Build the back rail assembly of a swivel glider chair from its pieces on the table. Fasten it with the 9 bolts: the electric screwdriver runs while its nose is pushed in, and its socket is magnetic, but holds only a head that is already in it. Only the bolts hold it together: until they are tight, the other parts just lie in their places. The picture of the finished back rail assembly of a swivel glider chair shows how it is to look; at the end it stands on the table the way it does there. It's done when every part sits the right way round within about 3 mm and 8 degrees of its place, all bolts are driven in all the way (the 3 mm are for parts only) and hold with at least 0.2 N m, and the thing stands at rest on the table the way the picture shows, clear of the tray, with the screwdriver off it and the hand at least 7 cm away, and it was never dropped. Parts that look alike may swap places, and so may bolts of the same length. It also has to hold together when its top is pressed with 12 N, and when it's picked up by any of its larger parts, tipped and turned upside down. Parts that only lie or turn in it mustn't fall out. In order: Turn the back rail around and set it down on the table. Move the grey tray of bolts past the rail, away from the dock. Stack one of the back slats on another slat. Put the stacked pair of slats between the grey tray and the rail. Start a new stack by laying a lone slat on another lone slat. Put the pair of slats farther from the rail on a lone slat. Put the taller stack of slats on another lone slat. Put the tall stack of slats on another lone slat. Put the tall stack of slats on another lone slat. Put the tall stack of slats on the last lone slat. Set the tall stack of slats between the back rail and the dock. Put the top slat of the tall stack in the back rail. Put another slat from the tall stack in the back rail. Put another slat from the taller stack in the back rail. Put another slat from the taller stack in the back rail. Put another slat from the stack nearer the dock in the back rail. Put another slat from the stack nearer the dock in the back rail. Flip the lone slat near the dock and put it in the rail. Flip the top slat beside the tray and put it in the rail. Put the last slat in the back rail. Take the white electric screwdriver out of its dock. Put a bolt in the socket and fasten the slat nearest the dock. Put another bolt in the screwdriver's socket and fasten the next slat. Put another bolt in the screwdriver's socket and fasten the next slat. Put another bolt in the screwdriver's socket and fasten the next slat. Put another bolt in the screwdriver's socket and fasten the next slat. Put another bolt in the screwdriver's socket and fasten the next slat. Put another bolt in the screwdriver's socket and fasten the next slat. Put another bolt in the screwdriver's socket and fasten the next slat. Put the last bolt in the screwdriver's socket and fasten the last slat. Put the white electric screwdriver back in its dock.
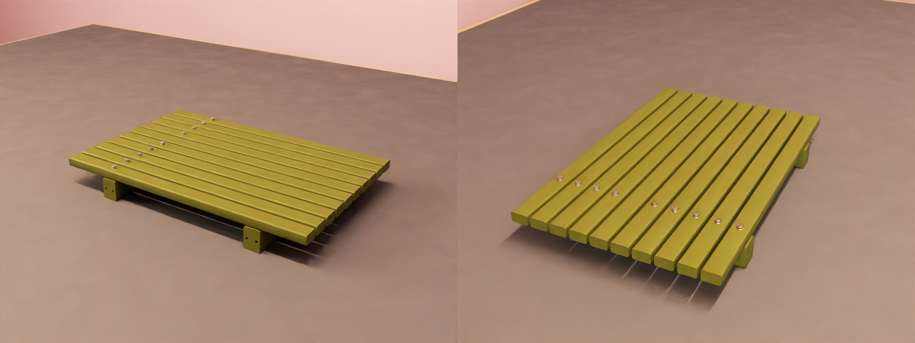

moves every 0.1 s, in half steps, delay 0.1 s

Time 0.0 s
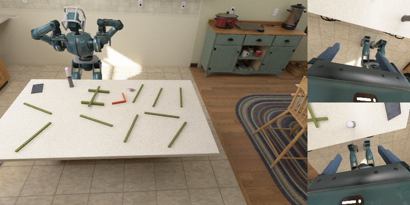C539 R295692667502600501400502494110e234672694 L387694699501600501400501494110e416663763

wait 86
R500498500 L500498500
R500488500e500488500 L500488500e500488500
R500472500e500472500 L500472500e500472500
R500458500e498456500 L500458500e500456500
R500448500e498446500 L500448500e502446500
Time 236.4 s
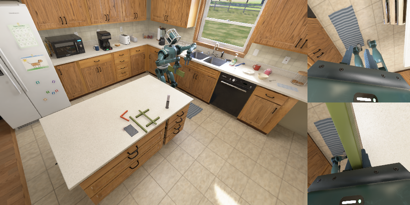C539 R599736716501600502425502433017e531710741 L650733786502600500401502484034e684676852

R569470494499494498500e563456496
R544474496499496498500
R520488499e518482500
hold
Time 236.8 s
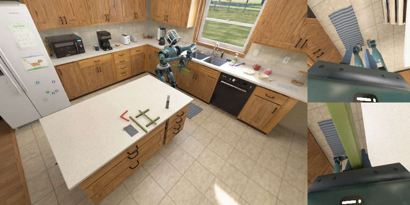C539 R613731715501600502429502430017e545701740 L650733786501600500401501484034e684678852

hold
hold
hold
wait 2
B500500497
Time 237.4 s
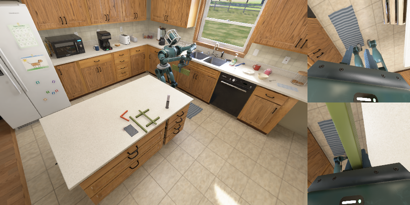C539 R613731715501600502429502430017e546700740 L650733786501600500401501484034e684678852

B500500493
B499500492
hold
B502500499
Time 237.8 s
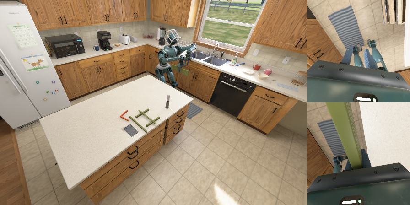C539 R610731714501600502427502431017e543700740 L648733785501600500401501486034e683678850

B506500500
B511500500
B516500500
B520500500
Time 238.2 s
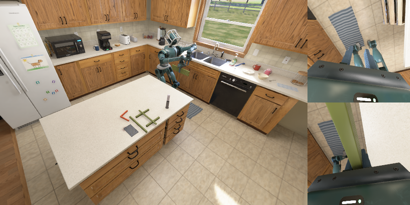C539 R612731712501600502427502431017e545700739 L650733782501600500401501486034e685678848

B524500500
B528500500
B533500500
B537500500
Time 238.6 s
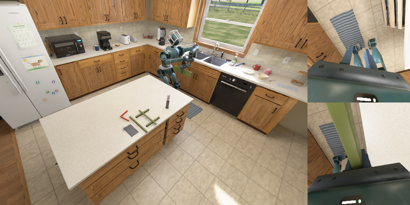C539 R619731705501600502427502431017e552700731 L657733775501600500401501486034e692678841

B541500500
B544500501
B548500501
B551500500
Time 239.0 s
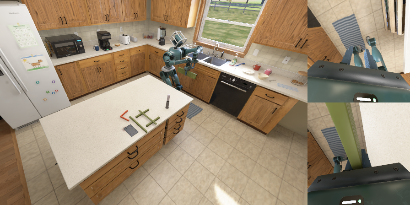C539 R633731690501600502427502431017e565700718 L671733760501600500401501485034e705678828

B555500500
B557500500
B560500500
B563500500
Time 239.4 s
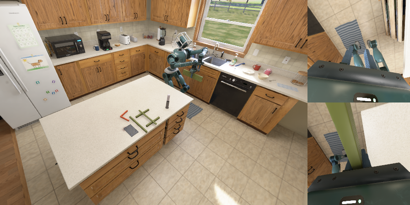C539 R650731672501600502427502431017e581700701 L688733743501600500401501485034e721678811

B564500501
B567500501
B569500500
B570500500
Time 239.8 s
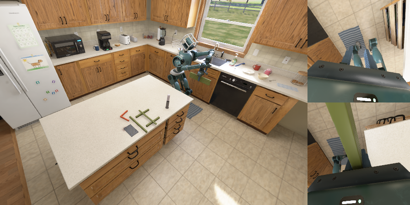C539 R668731654501600502428502431017e601700680 L706733724501600500401501485034e741678790

B571500500
B572500500
B573500500
B573500501
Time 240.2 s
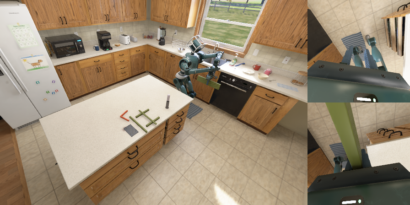C539 R693731628501600502428502431017e624700657 L731733698501600500401501485034e763678767

B573500501
B574500500
B573500500
B573500500
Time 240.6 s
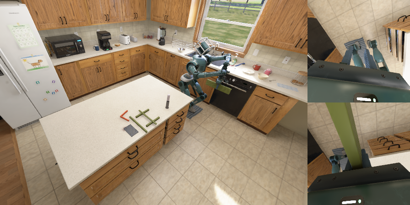C539 R716731605501600502428502431017e646700633 L754733675501600500401501485034e786678744

B570500501
B570500501
B568500500
B566500500
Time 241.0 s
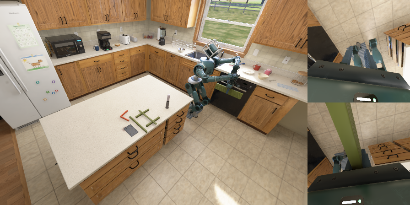C539 R739731582501600502428502431017e669700610 L776733652501600500401501485034e808678721

B564500500
B562500500
B560500500
B557500501
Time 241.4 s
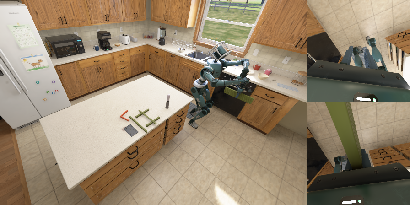C539 R758731561501600502428502431017e689700590 L796733632501600500401501485034e828678700

B553500501
B550500500
B546500500
B543500500
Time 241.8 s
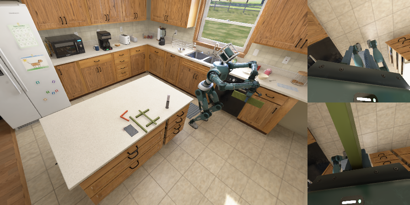C539 R775731545501600502428502431017e706700572 L812733615501600500401501485034e845678683

B539500500
B535500500
B532500500
B527500500
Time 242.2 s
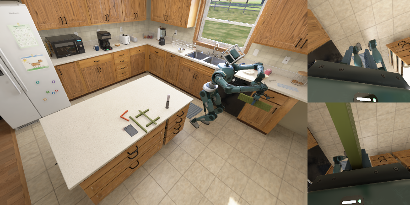C539 R786731533501600502428502431017e718700560 L824733603501600500401501485034e857678670

B522500500
B518500500
B514500500
B509500500
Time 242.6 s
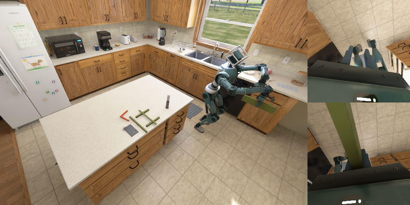C539 R793731526501600502428502431017e725700552 L830733596501600500401501485034e864678663

B504500500
B503500495
B508500481
B516500464
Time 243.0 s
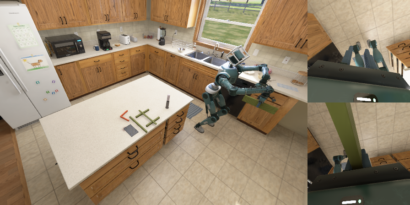C539 R793731524501600501427502432017e726700550 L831733594501600500401501486034e866678660

B522499449
B526499440
B527499437
B526499441
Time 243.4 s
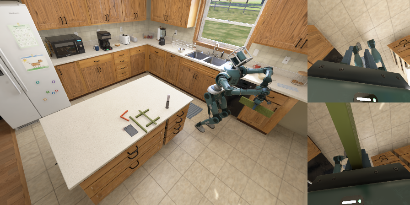C539 R777731515502600501418502442017e714700550 L825733579501600500400501500034e869678639

B522499451
B515499465
B507499482
hold
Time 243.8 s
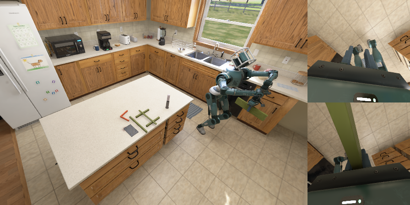C539 R758731506502600501410502456017e702700551 L815733562501600500401501515034e868678616

hold
B500500499
B501500497
B502500495
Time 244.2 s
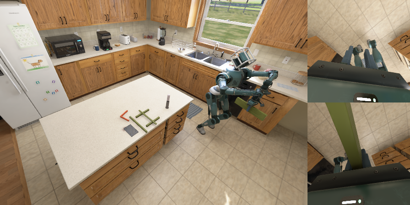C539 R757731507502600501410502456017e701700552 L814733562501600500401501516034e867678614

B503500494
B503500494
B503500493
B504500492
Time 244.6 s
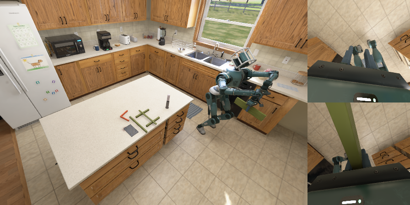C539 R755731506502600501409502458017e700700552 L813733561501600500402501518034e867678612

B504500491
B504500490
B504500489
B505500489
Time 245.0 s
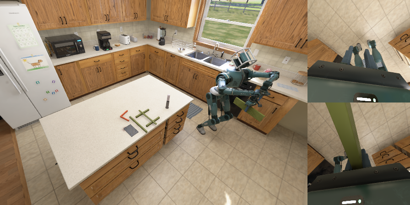C539 R751731505502600501408502461017e697700553 L811733558501600500402501520034e867678608

B506500488
B506500487
B506500486
B506500486
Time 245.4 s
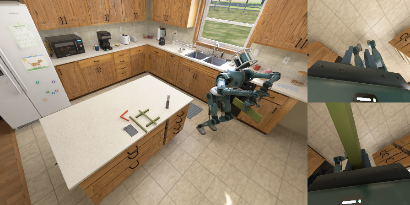C539 R746731504502600501407502464017e694700553 L808733554501600500403501524034e866678602

B506500485
B506500485
B507500484
B507500483
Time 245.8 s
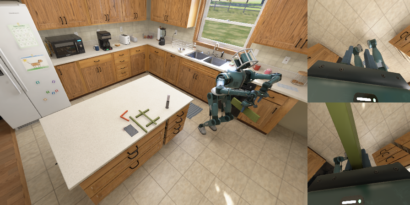C539 R740731503502600501405502469017e691700555 L804733550501600500404501529034e864678596

B507500483
B507500484
B507500483
B507500483
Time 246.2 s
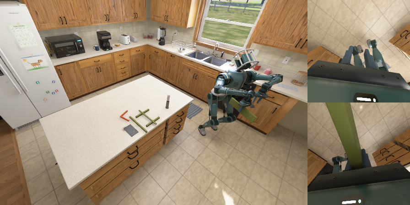C539 R733731502502600501404502474017e687700556 L800733546501600499406501534034e862678588

B508500482
B508500482
B508500482
B507500483
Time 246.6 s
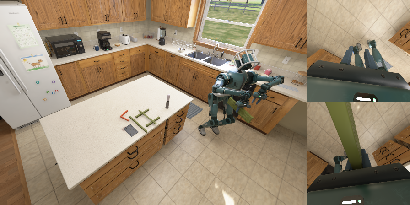C539 R726731501502600501402502479017e683700558 L795733542501600499408501539034e859678580

B507500483
B507499483
B508499482
B508500483
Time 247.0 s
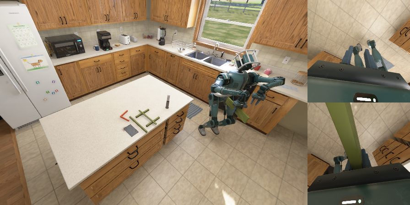C539 R720731501502600501401502484017e679700560 L790733538501600499410501543034e856678573

B507500484
B506500484
B506500484
B507500485
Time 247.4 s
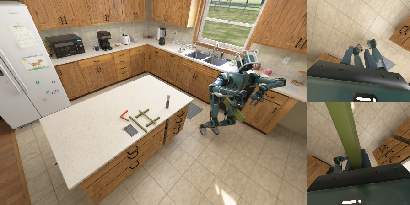C539 R713731501502600500401502489017e675700562 L785733535501600499412501548034e853678566

B507500486
B506500486
B505500486
B505500487
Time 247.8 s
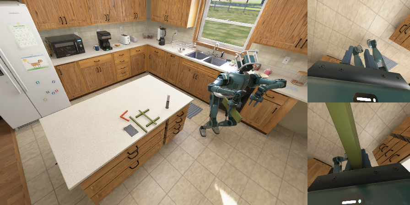C539 R706731502502600500400502494017e672700564 L780733531501600499415501552034e849678560

B505500488
B505500489
B505500490
B504500491
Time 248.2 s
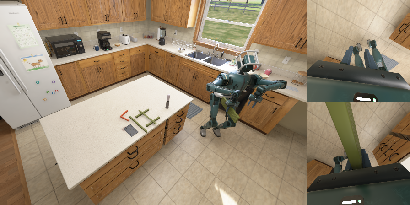C539 R701731502502600500400502497017e669700566 L776733529501600499417501555034e847678555

B504500491
B503500492
B503500493
B502500494
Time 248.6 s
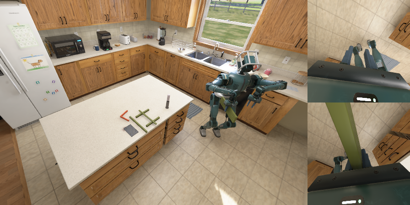C539 R698731503502600500400502500017e667700568 L774733528501600499418501557034e844678551

B502500495
B502500497
B501500498
hold
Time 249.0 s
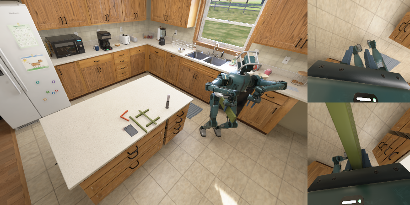C539 R696731503502600500400502501017e666700568 L772733527501600499419501558034e843678550

B501500498
B504500491
B510500476
B518499459
